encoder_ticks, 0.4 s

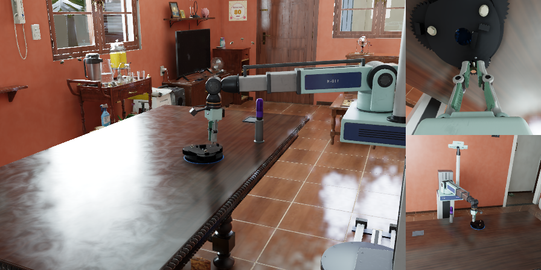R joints -19 87 96 96 1 -85 149, 674 220 75, 4 3 -100, 76 -65 1, 14. Torso joints 605. Base. Camera -27 1755 578, 42 -86 -28, -90 -43 -2
1833,3039,96,96,2064,1083,3749,14,605,0,0,2048

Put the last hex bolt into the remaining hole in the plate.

1832,3029,95,96,2064,1093,3750,0,605,0,0,2048
